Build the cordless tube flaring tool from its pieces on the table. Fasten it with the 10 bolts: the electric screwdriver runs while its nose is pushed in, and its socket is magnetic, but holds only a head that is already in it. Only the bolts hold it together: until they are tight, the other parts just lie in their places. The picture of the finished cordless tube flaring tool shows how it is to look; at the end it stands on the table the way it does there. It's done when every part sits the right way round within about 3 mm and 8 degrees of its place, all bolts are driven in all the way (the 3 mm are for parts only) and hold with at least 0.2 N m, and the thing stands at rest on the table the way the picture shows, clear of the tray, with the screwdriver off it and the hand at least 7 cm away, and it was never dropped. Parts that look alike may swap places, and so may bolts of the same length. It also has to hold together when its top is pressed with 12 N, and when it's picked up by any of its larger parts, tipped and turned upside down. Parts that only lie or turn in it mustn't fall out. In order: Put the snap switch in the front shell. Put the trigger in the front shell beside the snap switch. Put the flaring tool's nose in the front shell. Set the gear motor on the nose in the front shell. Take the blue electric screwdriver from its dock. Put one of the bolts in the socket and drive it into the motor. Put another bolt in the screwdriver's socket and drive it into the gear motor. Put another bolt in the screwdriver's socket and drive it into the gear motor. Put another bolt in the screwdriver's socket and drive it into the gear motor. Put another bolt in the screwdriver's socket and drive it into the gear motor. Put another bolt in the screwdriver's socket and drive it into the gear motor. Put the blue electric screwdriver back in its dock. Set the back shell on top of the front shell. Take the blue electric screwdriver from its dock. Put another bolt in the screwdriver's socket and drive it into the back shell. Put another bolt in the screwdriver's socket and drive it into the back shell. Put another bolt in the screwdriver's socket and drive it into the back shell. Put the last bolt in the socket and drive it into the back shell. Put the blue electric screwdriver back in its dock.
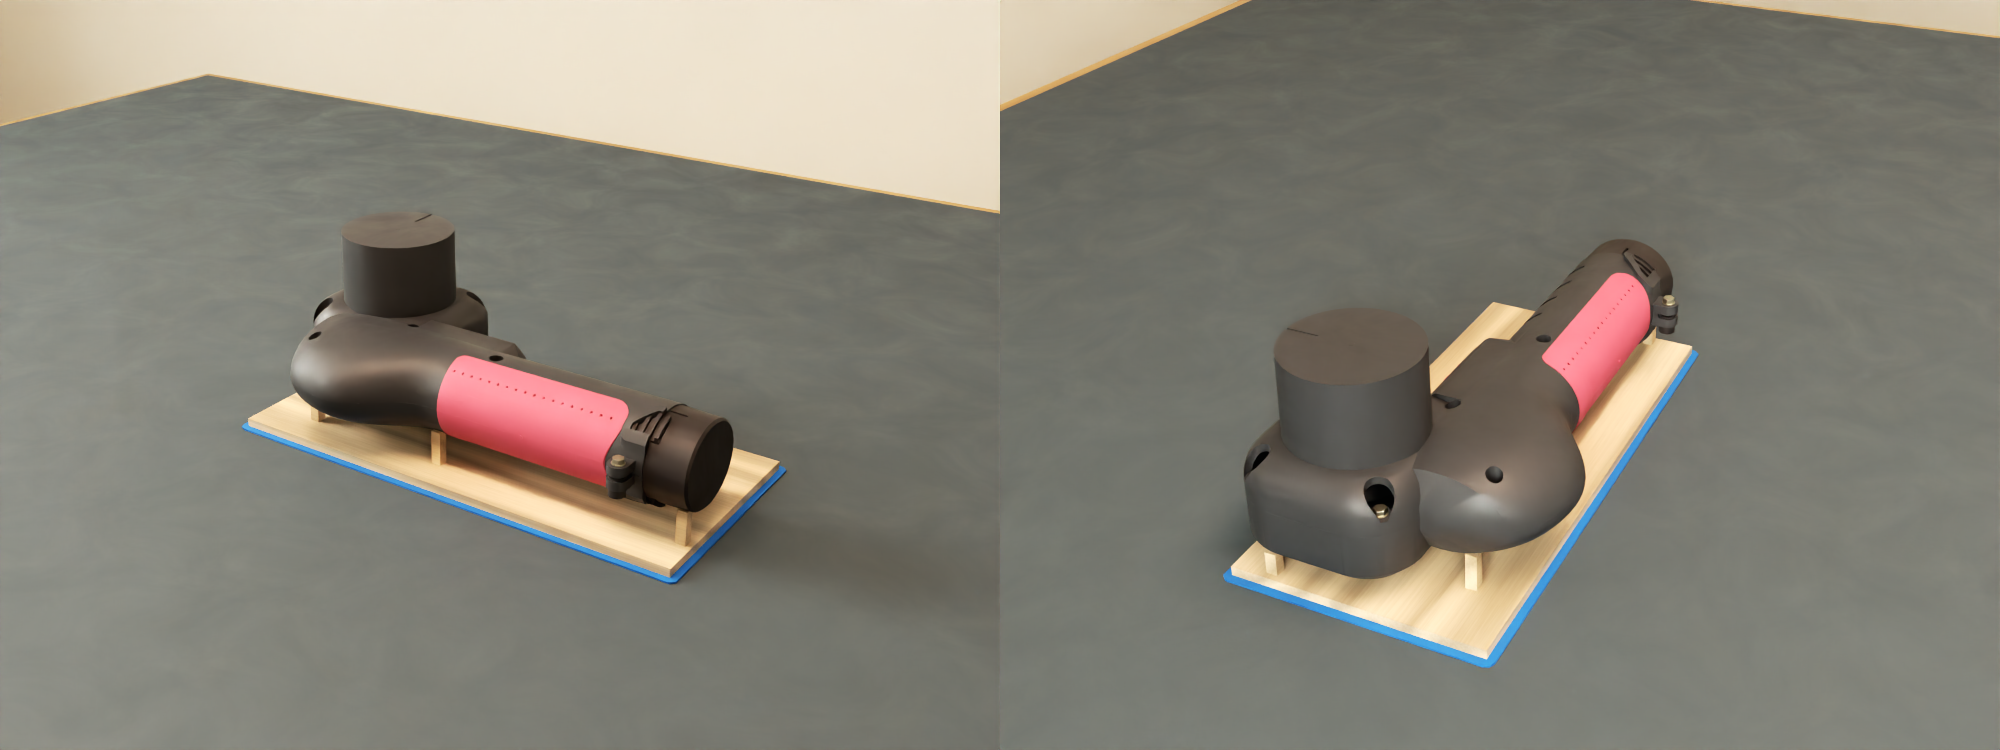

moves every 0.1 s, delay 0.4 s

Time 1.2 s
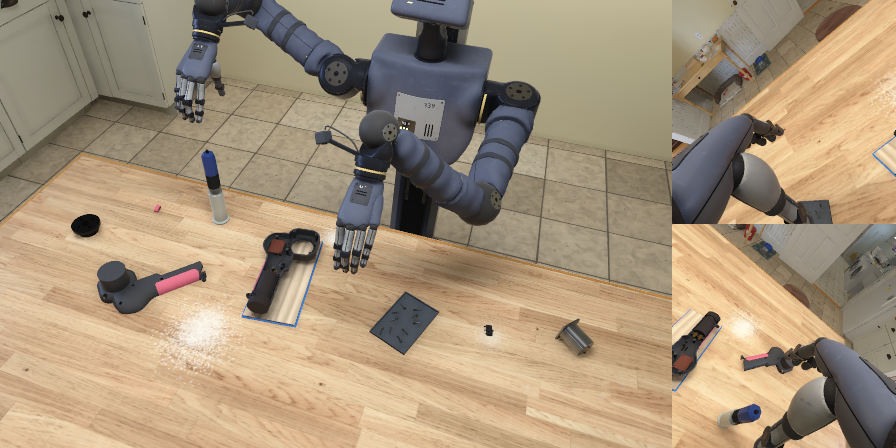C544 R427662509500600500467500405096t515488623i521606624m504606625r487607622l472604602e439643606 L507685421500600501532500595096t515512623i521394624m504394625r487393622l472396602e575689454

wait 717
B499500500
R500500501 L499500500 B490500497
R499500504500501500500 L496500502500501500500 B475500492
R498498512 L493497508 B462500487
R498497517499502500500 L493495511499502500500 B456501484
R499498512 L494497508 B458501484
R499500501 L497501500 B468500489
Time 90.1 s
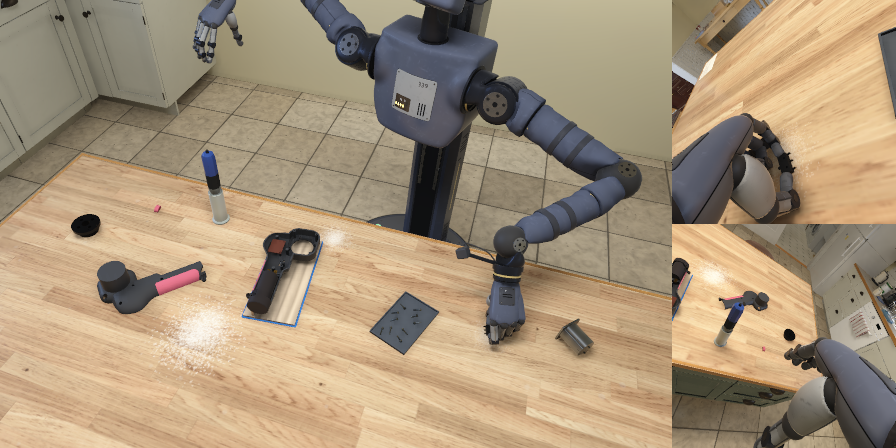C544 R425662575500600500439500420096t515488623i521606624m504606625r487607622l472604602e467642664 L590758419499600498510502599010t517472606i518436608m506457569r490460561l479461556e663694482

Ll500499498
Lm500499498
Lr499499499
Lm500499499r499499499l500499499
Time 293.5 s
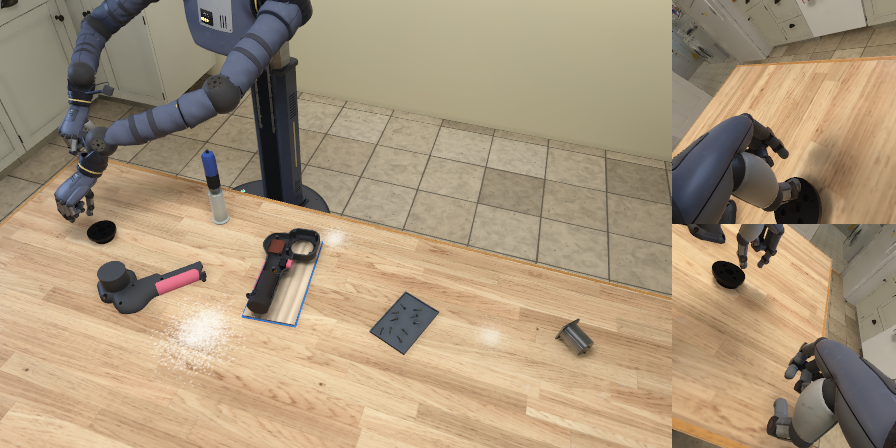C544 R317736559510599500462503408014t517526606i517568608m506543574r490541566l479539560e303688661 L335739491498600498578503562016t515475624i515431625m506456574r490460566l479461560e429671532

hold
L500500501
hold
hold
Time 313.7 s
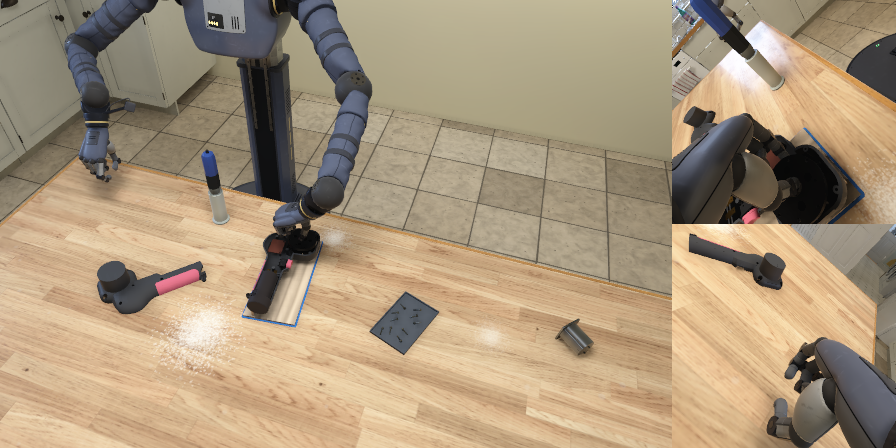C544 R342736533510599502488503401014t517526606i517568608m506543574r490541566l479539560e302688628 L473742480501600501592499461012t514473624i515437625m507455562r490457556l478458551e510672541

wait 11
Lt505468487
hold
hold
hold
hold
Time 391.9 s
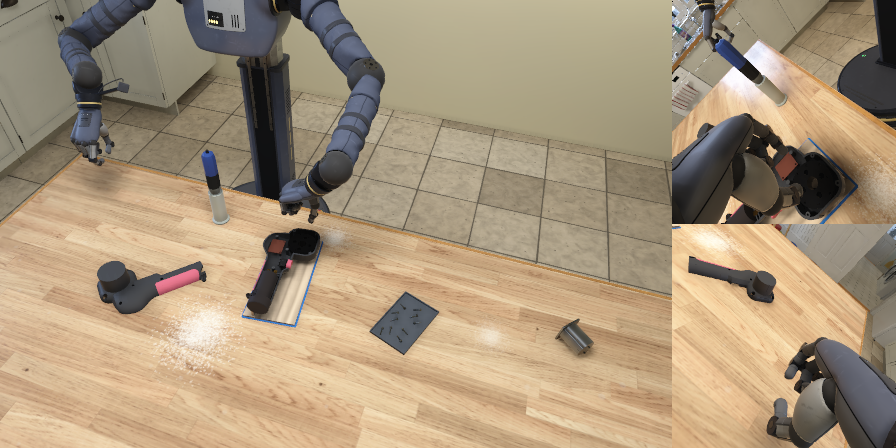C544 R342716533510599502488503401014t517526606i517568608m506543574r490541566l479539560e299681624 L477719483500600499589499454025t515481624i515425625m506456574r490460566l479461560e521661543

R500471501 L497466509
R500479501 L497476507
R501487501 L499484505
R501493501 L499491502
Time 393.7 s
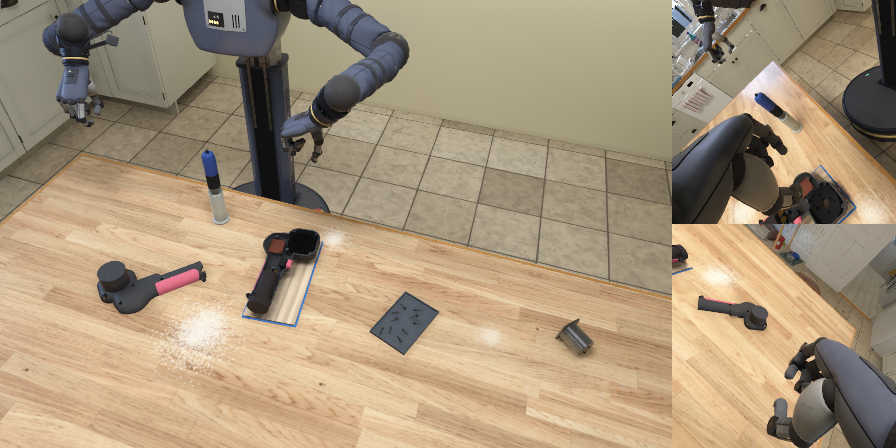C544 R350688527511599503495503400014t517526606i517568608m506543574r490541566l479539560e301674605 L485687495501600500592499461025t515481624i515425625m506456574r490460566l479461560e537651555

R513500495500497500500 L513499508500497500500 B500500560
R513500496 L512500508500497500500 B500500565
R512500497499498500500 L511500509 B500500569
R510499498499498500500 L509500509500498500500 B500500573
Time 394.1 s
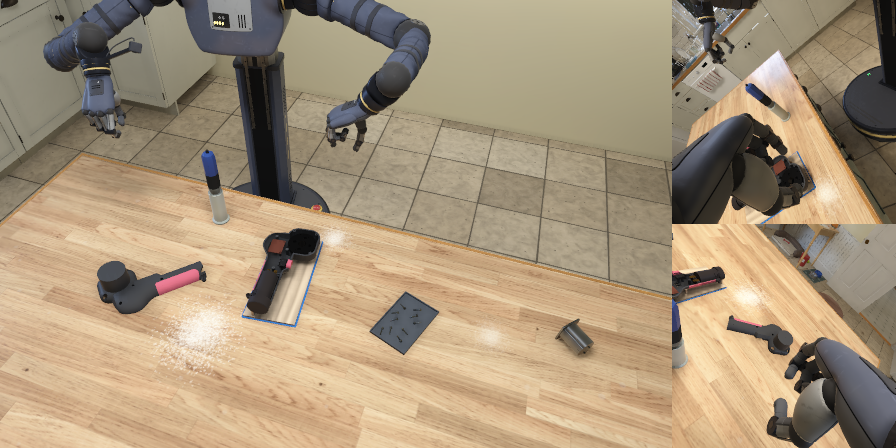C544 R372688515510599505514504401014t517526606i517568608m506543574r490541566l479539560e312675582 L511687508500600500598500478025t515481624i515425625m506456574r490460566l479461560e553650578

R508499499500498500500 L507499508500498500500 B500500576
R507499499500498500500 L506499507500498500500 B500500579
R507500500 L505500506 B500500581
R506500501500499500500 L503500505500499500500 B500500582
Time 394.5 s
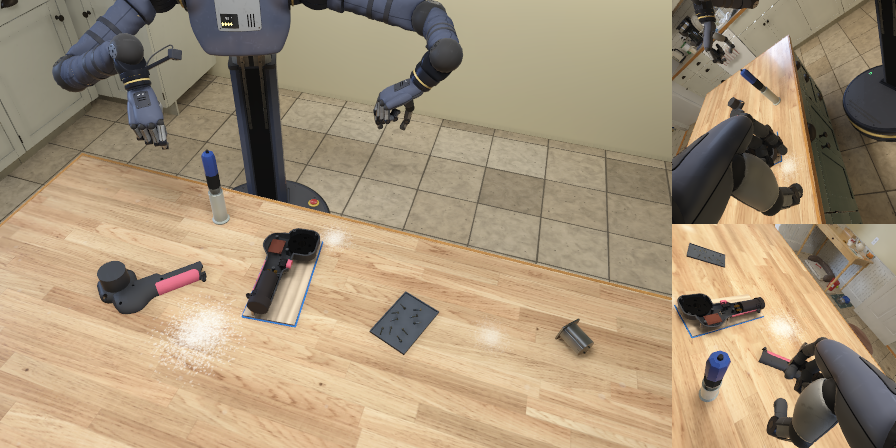C544 R400688506509599507534503406014t517526606i517568608m506543574r490541566l479539560e325676562 L538687528500600500600500499025t515481624i515425625m506456574r490460566l479461560e563650602

R503500501 L502500504e501495505 B500500582
R501500501e500497499 L501500503 B500500583
R501499500 L500499502 B500500582
R500499500 B500500581
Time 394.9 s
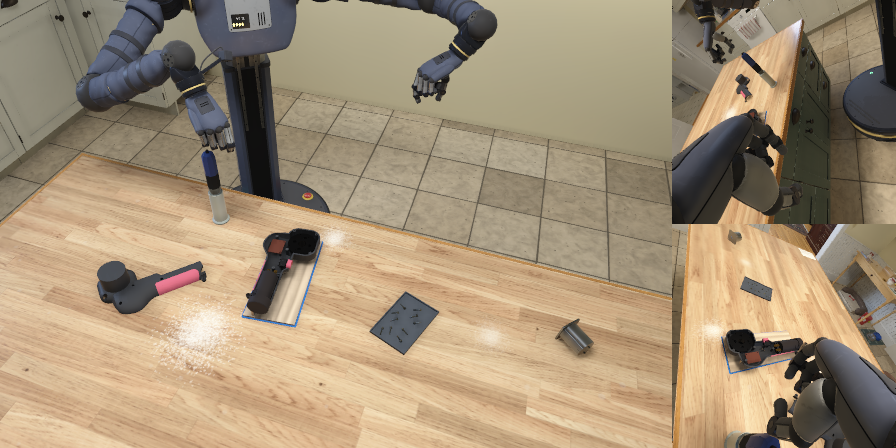C544 R442688504506599509560503420014t517526606i517568608m506543574r490541566l479539560e358676534 L566687566500600500596500529025t515481624i515425625m506456574r490460566l479461560e568649649

R498500500 L499500498 B500500578
R496500499 L499499495 B500500575
R494500497500501500500 L498499493500501500500 B500500572
R493500496 L498499492 B500500568
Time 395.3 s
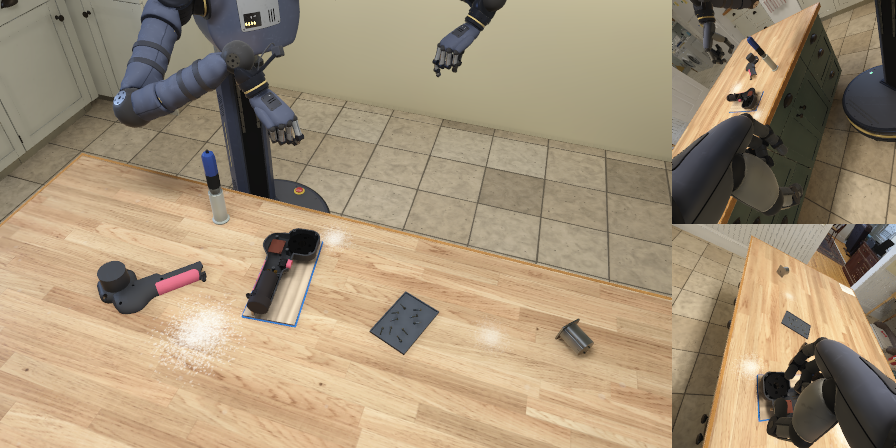C544 R477688512504599510579504438014t517526606i517568608m506543574r490541566l479539560e387675519 L581687604500600500585500552025t515481624i515425625m506456574r490460566l479461560e562647685

R492500496500502500500 L499500491500502500500 B500500563
R492500495500502500500 L500500490500502500500 B500500558
R491500493500502500500 L500500488500502500500 B500500552
R490500492500502500500 L500499487500502500500 B500500546
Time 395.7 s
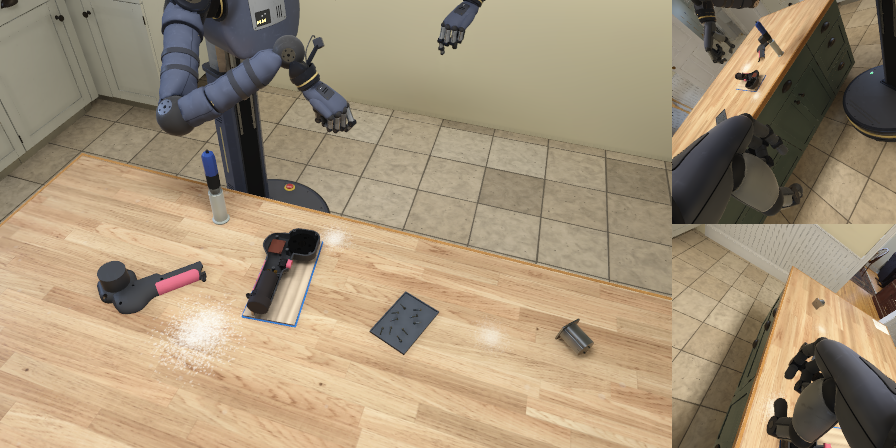C544 R501688524501599511589504455014t517526606i517568608m506543574r490541566l479539560e407675514 L586687634500600500573500568025t515481624i515425625m506456574r490460566l479461560e553648705

R490500492500503500500 L500499485501503500500 B500500540
R490500491500503500500 L501500484501503500500 B500500533
R489500490500503500500 L502500483500503500500 B500500526
R488500489500503500500 L502500483500503499500 B500500519
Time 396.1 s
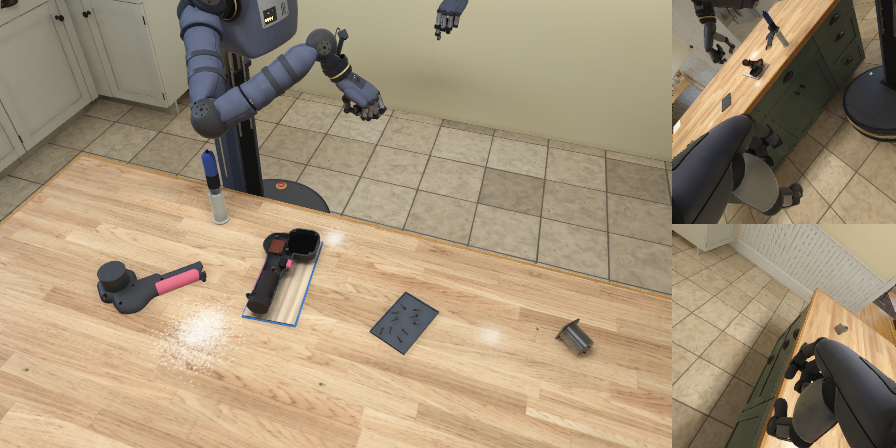C544 R518688536500599511595504469014t517526606i517568608m506543574r490541566l479539560e427675511 L585687658500600500562500578025t515481624i515425625m506456574r490460566l479461560e542648724

R488500489500503500500 L502499482500503499500 B500500511
R488500489500503500500 L503499482500503500500
R489500490500503500500 L503500483500503500500 B504500500
R492500492500503500500 L501500487500503500500 B510500500
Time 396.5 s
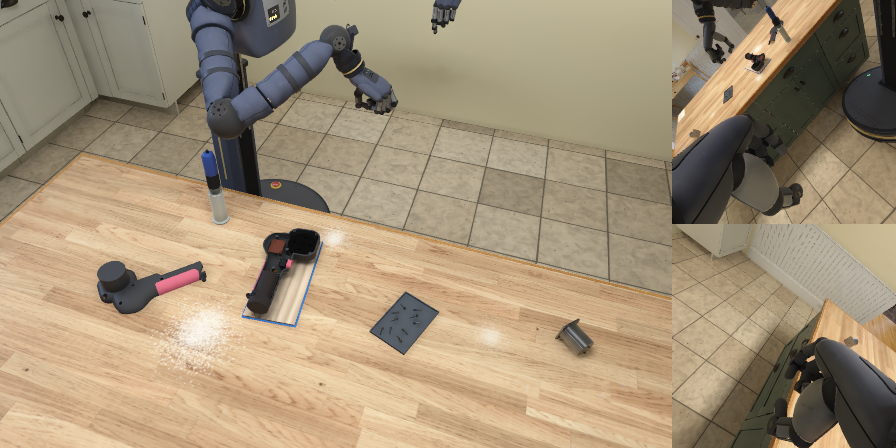C544 R524688543499599511597504475014t517526606i517568608m506543574r490541566l479539560e435674510 L583687668500600500557500582025t515481624i515425625m506456574r490460566l479461560e536650730

R497501495 L502501492 B517500500
R500501498 L503502496 B523500499
B529500499
R501501499 B535500500
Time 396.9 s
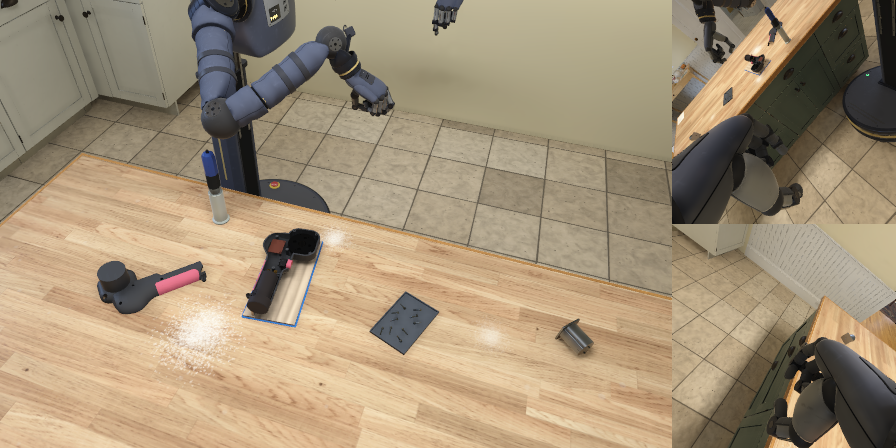C544 R521688539500599510596503472014t517526606i517568608m506543574r490541566l479539560e432673507 L585686663501600500560500580025t515481624i515425625m506456574r490460566l479461560e541650724

B541500500
B546500500
B551500500
B555500500
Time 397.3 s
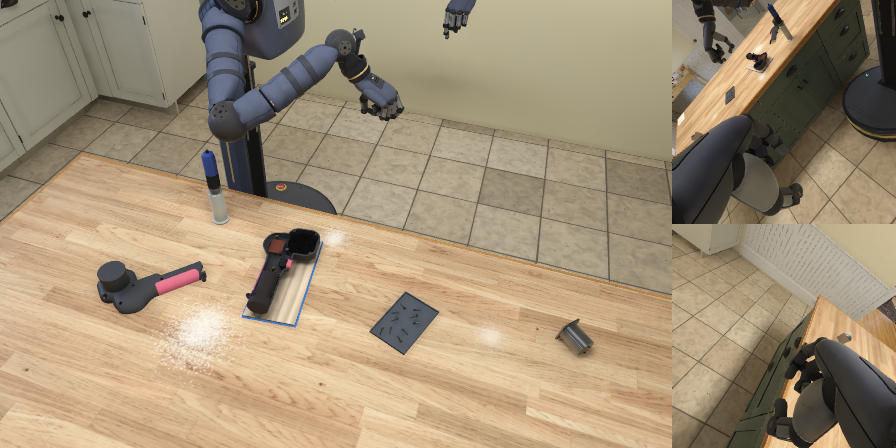C544 R530688533500599510596503471014t517526606i517568608m506543574r490541566l479539560e443672502 L595687657500600500561500580025t515481624i515425625m506456574r490460566l479461560e552650718

B559500500
B563500500
B566500500
B568500500
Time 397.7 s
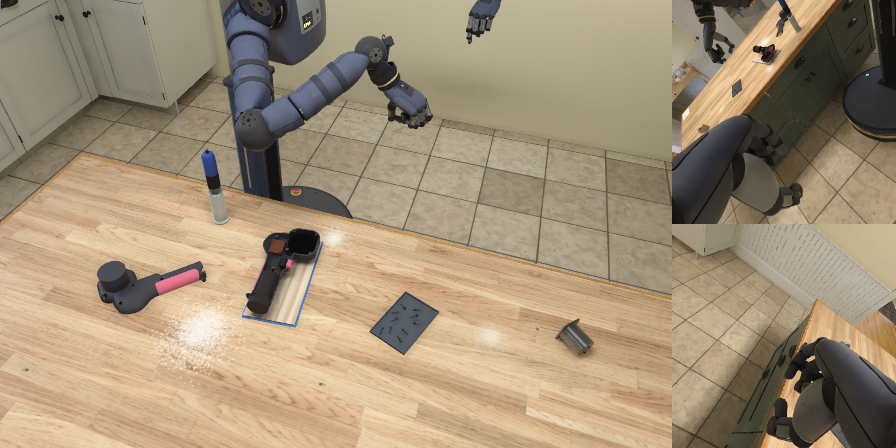C544 R550688524500599510596503471014t517526606i517568608m506543574r490541566l479539560e463672493 L614687648500600500561500580025t515481624i515425625m506456574r490460566l479461560e572650709

B570500500
B572500500
B572500501
B572500501
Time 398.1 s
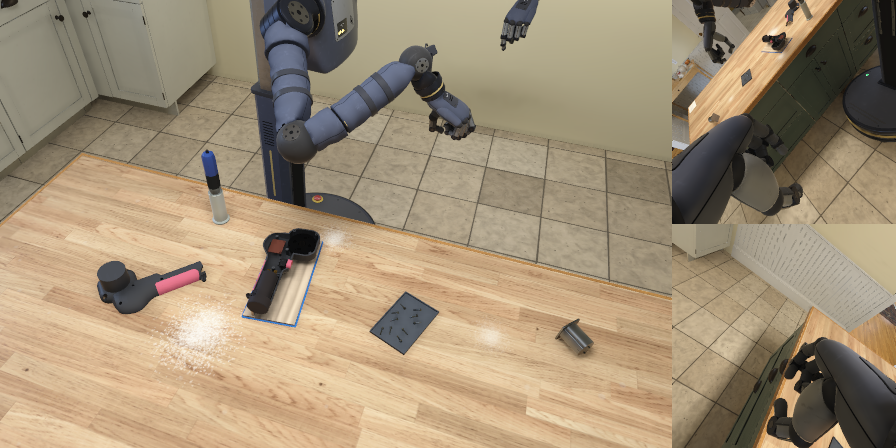C544 R575688512500599510596503471014t517526606i517568608m506543574r490541566l479539560e489672480 L640687636500600500561500580025t515481624i515425625m506456574r490460566l479461560e599650697

B571500500
B570500500
B568500500
B566500500
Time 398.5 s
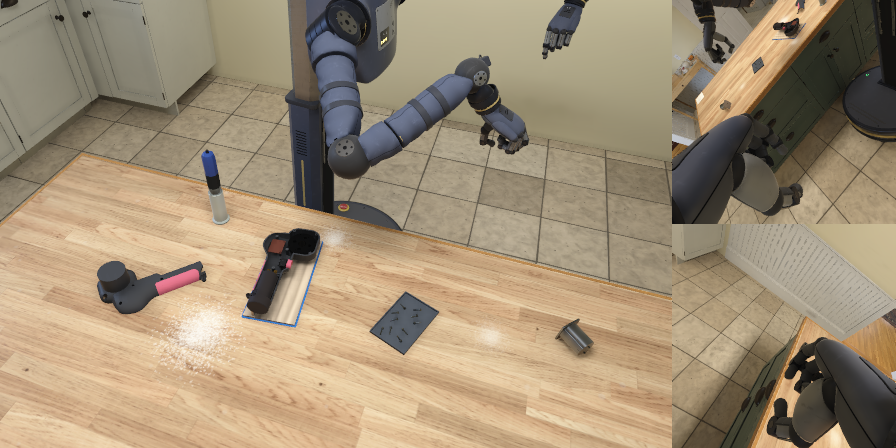C544 R604688499500599511596504471014t517526606i517568608m506543574r490541566l479539560e518672467 L669687622500600500560500580025t515481624i515425625m506456574r490460566l479461560e627650683

B563500500
B559500500
B555500500
B551500500
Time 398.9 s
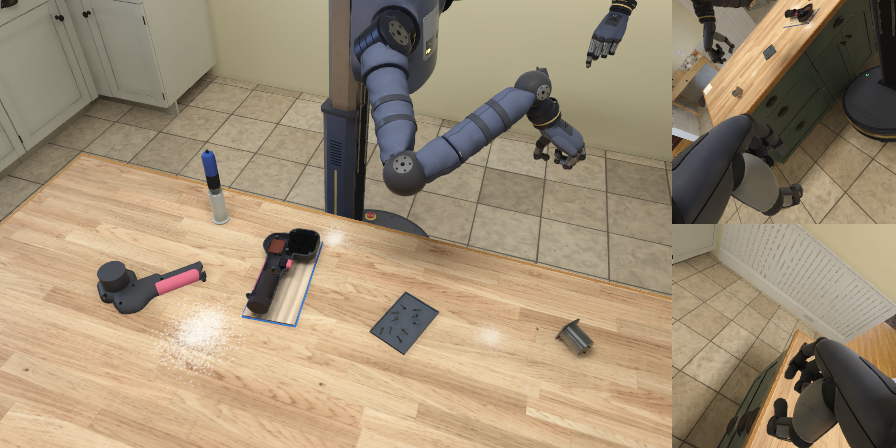C544 R629688488500599511596504471014t517526606i517568608m506543574r490541566l479539560e539672457 L693687611500600500560500580025t515481624i515425625m506456574r490460566l479461560e648650674

B546500500
B540500500
B534500500
B529500500
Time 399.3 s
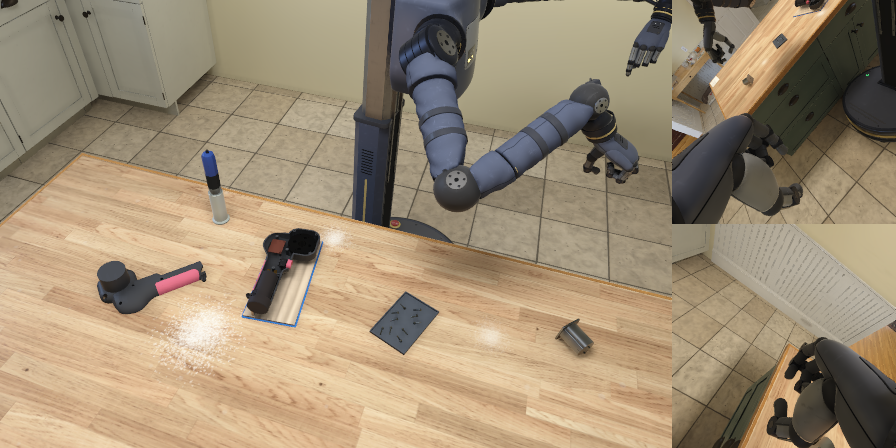C544 R656688475499599511596504471014t517526606i517568608m506543574r490541566l479539560e568672444 L720687598500600500560500580025t515481624i515425625m506456574r490460566l479461560e677650660

B523500500
B516500500
B510500500
hold
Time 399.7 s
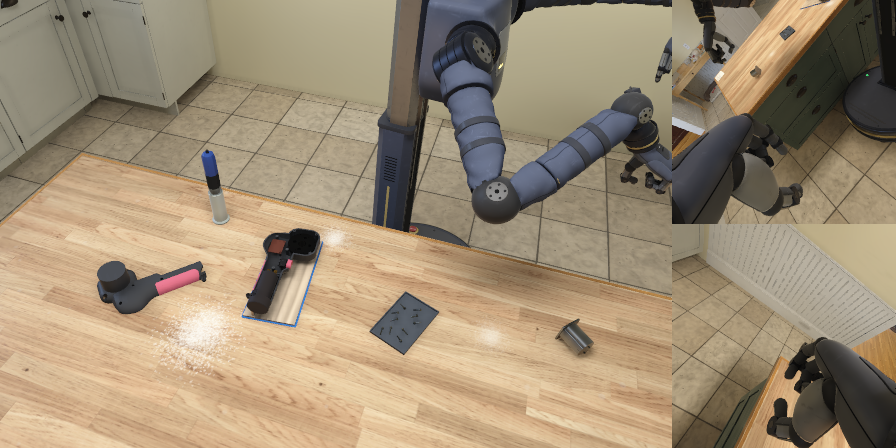C544 R670688469499599511596504471014t517526606i517568608m506543574r490541566l479539560e579672438 L734687592500600500560500580025t515481624i515425625m506456574r490460566l479461560e689650655

R498498500 L498499500 B501500496
R495499498500501500500 L499499496500501500500 B500500490
R492500494500502500500 L501499489500502500500 B501500483
R491501490500503500500 L502500484500503500500 B501500476
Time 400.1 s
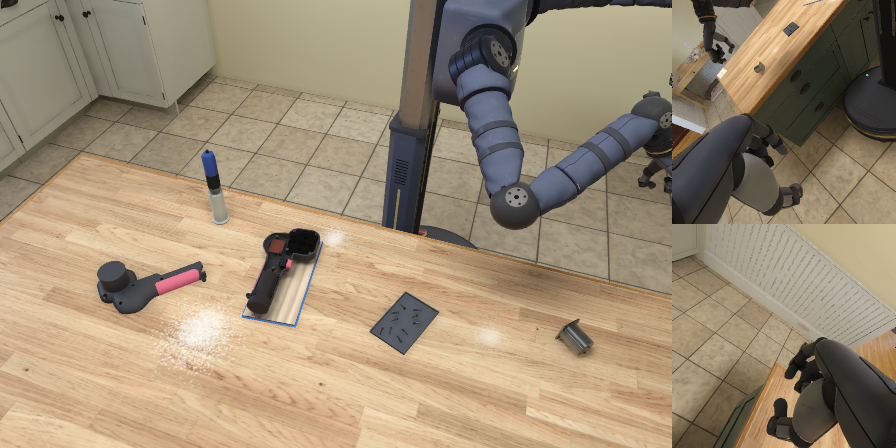C544 R677688465499599511596504471014t517526606i517568608m506543574r490541566l479539560e587672435 L741687589500600500560500580025t515481624i515425625m506456574r490460566l479461560e696650651

R490500489500503500500 L501500483500503500500 B502500470
R488500491500503500500 L500500484500503500500 B502500464
R488500494 L500499485500503500500 B503500458
R488500494500502500500 L499500486500503500500 B503500452
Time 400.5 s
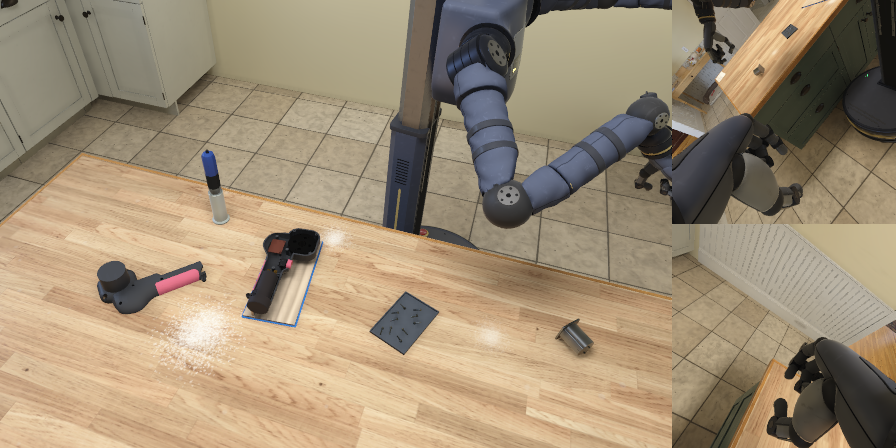C544 R671688461500599510594503466014t517526606i517568608m506543574r490541566l479539560e577671434 L742687580500600500565500576025t515481624i515425625m506456574r490460566l479461560e702651642

R489500493500503500500 L498500486500502499500 B503500447
R489500494500503500500 L498500486500502499500 B504500443
R489500496500502500500 L497499487500503500500 B504500438
R490500496500502500500 L497500488 B504500433
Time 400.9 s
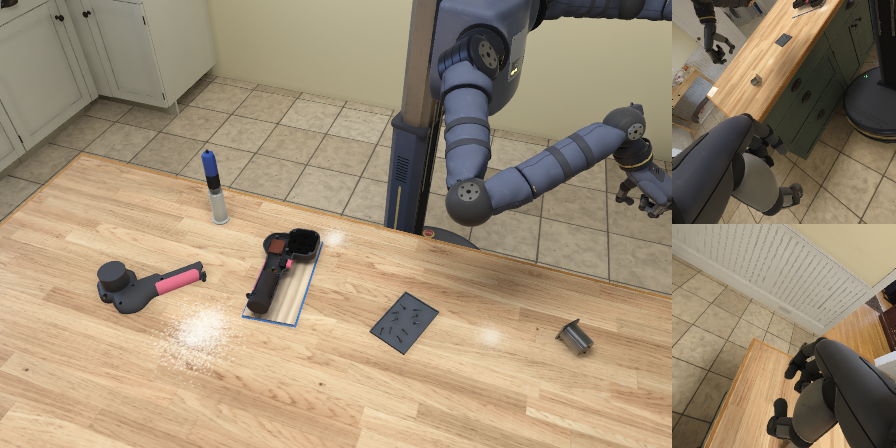C544 R653688448502599510587503452014t517526606i517568608m506543574r490541566l479539560e555669436 L743687554500600499576501564025t515481624i515425625m506456574r490460566l479461560e713651620

R490500497500502500500 L496500489500502500500 B505500429
R491500498500502499500 L496499490500502499500 B505500426
R492499498500502499500 L496499492 B505500423
R492499500 L496500494500501500500 B505500421
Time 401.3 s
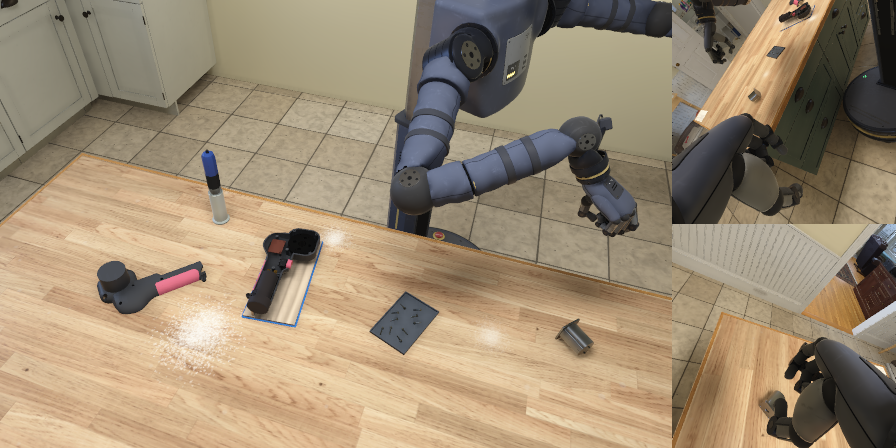C544 R631688436504599509577503436014t517526606i517568608m506543574r490541566l479539560e534667441 L739687524500600499587500549025t515481624i515425625m506456574r490460566l479461560e720651597

R494500501500501500500 L496500495500502500500 B506500419
R495500500 L496500496 B506500417
R495500500500501500500 L497500496500501500500 B506500416
R496500501e496494501 L497500497 B505500416
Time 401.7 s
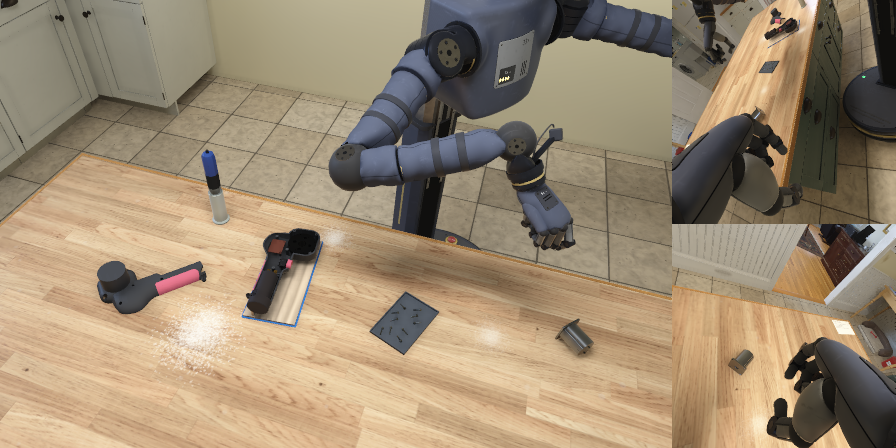C544 R593688427507599508555503416014t517526606i517568608m506543574r490541566l479539560e497664462 L722687480500600500597500523025t515481624i515425625m506456574r490460566l479461560e723651551

R498500501500501500500 Le500498499 B505500416
R499499501 B506500417
R501499501 L501498501 B506500418
R502500499 L502501501 B506500419
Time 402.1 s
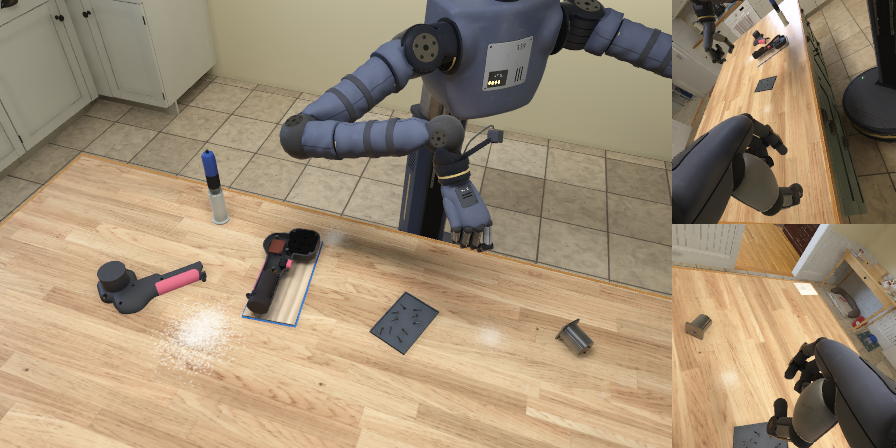C544 R562688428509599506534503406014t517526606i517568608m506543574r490541566l479539560e478663481 L699687449500600500600500499025t515481624i515425625m506456574r490460566l479461560e718651523

R503500498500499500500 L503500502 B505500422
R503500498 L504499503500499500500 B505500425
R504499499500499500500 L506499503 B505500428
R506499497500498500500 L508500503500498500500 B505500432
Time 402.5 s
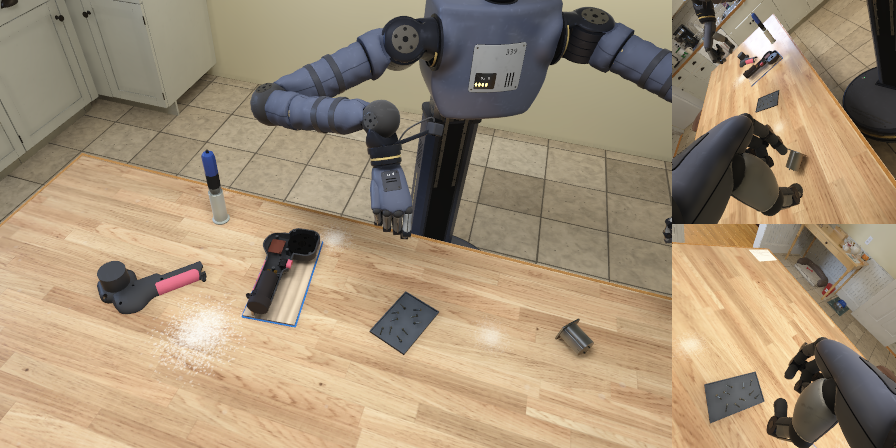C544 R529688437510599504508503400014t517526606i517568608m506543574r490541566l479539560e461661509 L667687423500600500596500474025t515481624i515425625m506456574r490460566l479461560e704650489

R507500495 L509500503 B504500436
R507500494500499500500 L510500502500498500500 B504500441
R507500494500498500500 L511500503500498500500 B504500446
R508500493500497500500 L512500503500498500500 B504500452
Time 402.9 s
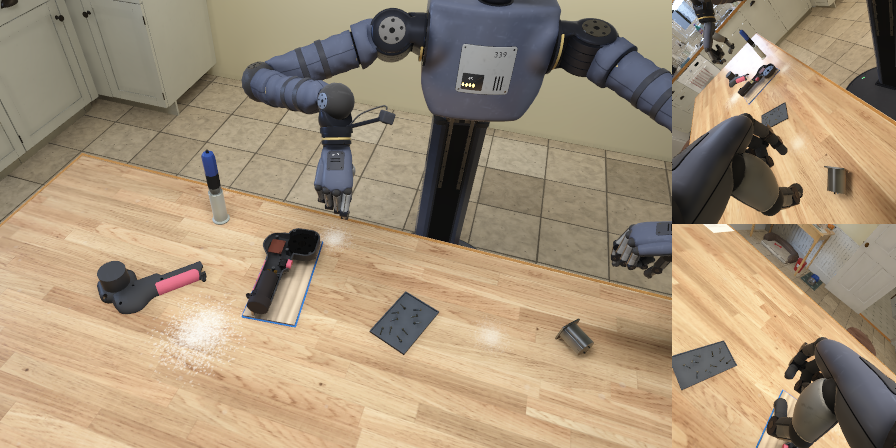C544 R503688451511599502487503401014t517526606i517568608m506543574r490541566l479539560e453663536 L635687408500600500588500453025t515481624i515425625m506456574r490460566l479461560e686651464

R508499492 L513500502500498500500 B503500457
R508500491500498501500 L514500501500497500500 B503500463
R508500490500497501500 L515500501500497500500 B502500470
R509499489500497500500 L515500501500497500500 B502500476
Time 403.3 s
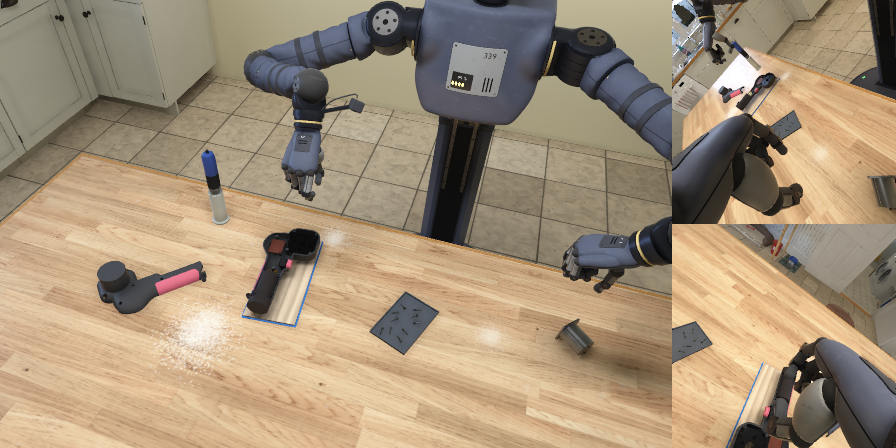C544 R487688464511599500471503404014t517526606i517568608m506543574r490541566l479539560e452665556 L611687401500600500580500440025t515481624i515425625m506456574r490460566l479461560e670651448

R510500490500497500500 L516500501500497500500 B501500482
R509500489500497500500 L516500501500497500500 B501500489
R508499489500497500500 L516500502500497501500
R509500489500497500500 L517500501
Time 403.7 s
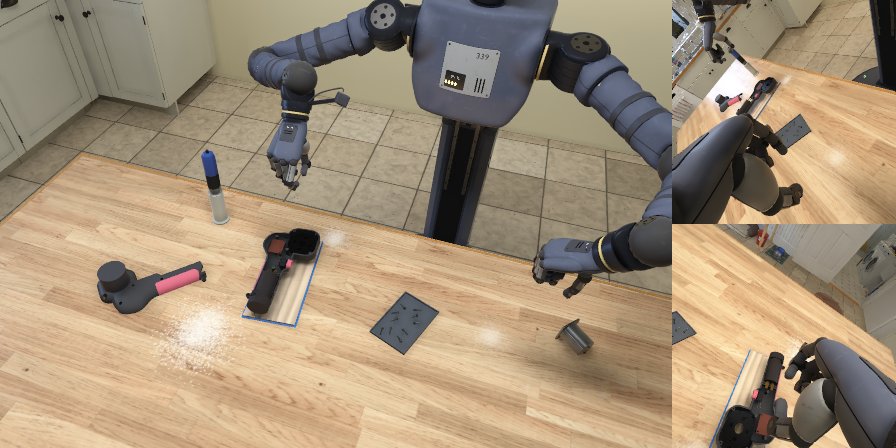C544 R479688472510599499464503407014t517526606i517568608m506543574r490541566l479539560e453669565 L597687398500600500575500434025t515481624i515425625m506456574r490460566l479461560e661651439

R508500491 L513500501500498500500
R504500496500499500500 L507500501
R501500499 L503499500
L500499500
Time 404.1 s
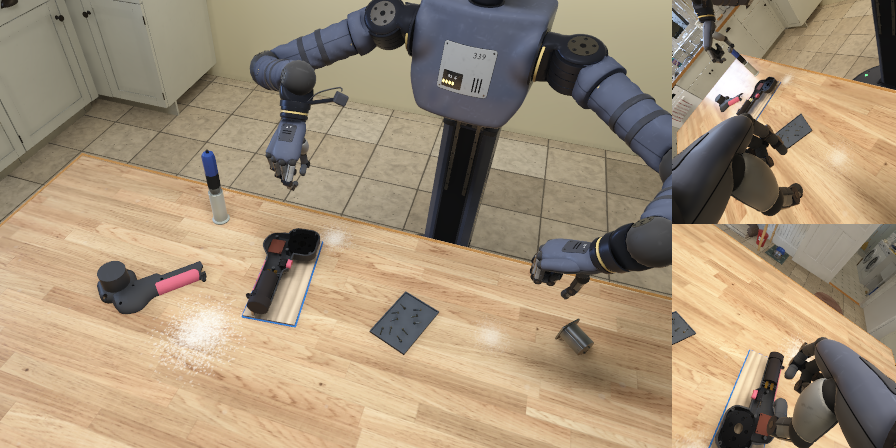C544 R480688470511599500465503406014t517526606i517568608m506543574r490541566l479539560e454671561 L599687398500600500576500435025t515481624i515425625m506456574r490460566l479461560e665651440

hold
hold
hold
hold
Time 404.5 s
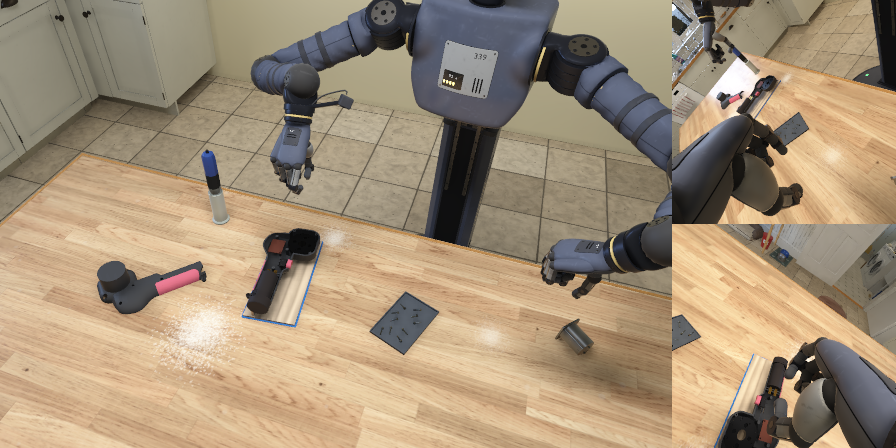C544 R482688468511599500467503406014t517526606i517568608m506543574r490541566l479539560e455672559 L602687398500600500577500436025t515481624i515425625m506456574r490460566l479461560e666651441

hold
hold
R500501500 L500501500
R500505500e500505500 L500505500
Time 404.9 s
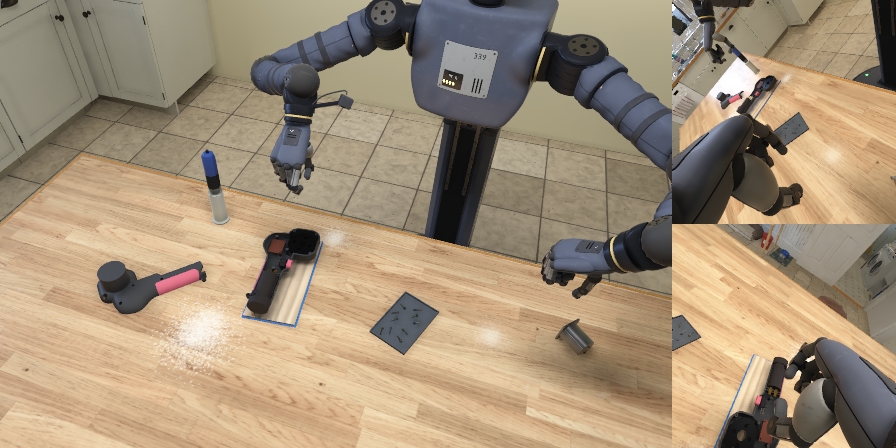C544 R482688468511599500467503406014t517526606i517568608m506543574r490541566l479539560e455672559 L602687398500600500577500436025t515481624i515425625m506456574r490460566l479461560e666651441

R500511500e500512500 L500512500e500512500
R500517500e500518500 L500517500e500518500
R500522500e500522499 L500521500e500522500
R500526500e500527500 L500526500e500526500
R500529500e499530499 L500529500e500530500
R500532500e498533499 L500532500e500533500
